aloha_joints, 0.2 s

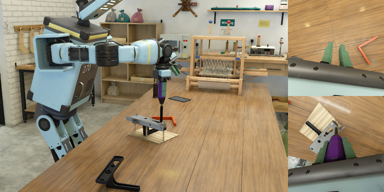R joints 111 28 -92 86 -87 89 28, 537 -137 258, 1 1 -100, 50 -86 0, 34. L joints 68 61 -41 116 -126 83 12, 539 351 275, 57 0 -82, -41 -86 -29, 17. Torso joints 470. Base. Camera 831 -1681 637, -24 94 -24, 97 24 1
[1.191, 1.071, -0.722, 2.017, -2.191, 1.445, 0.209, 0.16, 1.943, 0.495, -1.609, 1.510, -1.524, 1.552, 0.487, 0.30, 0.470, 0.000, 0.000, 0.000]

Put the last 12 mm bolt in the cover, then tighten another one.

[1.190, 1.072, -0.722, 2.018, -2.191, 1.445, 0.210, 0.16, 1.944, 0.495, -1.608, 1.511, -1.524, 1.553, 0.488, 0.00, 0.471, 0.000, 0.000, 0.000]
